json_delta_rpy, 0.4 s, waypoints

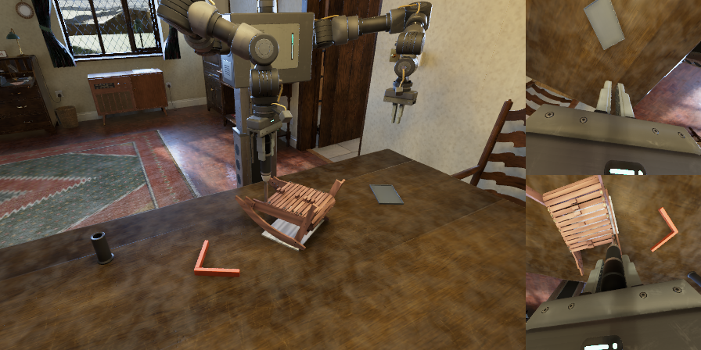R 545 -227 299, 1 1 -100, 50 -87 0, 30. L 430 401 283, 0 0 -100, -92 -40 0, 9. Base. Camera 1287 -552 657, -81 34 -47, 40 92 -2

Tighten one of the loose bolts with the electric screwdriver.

{"right": {"position": {"x": 0.0, "y": 0.0, "z": -6.0}, "rotation": {"roll": 0.1, "pitch": 0.1, "yaw": 0.0}, "grip": 0.00}, "left": {"position": {"x": 0.5, "y": -0.1, "z": -0.2}, "grip": 0.08}, "base": {"forward": 0.2, "left": 0.1, "turn_left": 0.1}}
